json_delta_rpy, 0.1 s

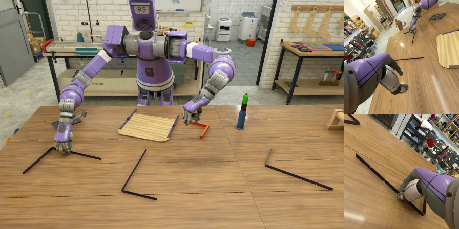R 645 -273 777, 0 0 -100, 100 8 0, 0, tips 15 42 124, 20 54 126, 4 52 125, -12 51 121. L 579 330 977, 0 0 -100, -51 86 0, 18, tips 15 -23 124, 15 -70 125, 6 -43 74, -10 -41 66. Base. Camera 1496 387 1547, -85 -14 -50, -17 99 2

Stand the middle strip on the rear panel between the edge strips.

{"right": {"position": {"x": -8.3, "y": -0.9, "z": 0.0}, "rotation": {"roll": -0.1, "pitch": -0.1, "yaw": 3.4}}}
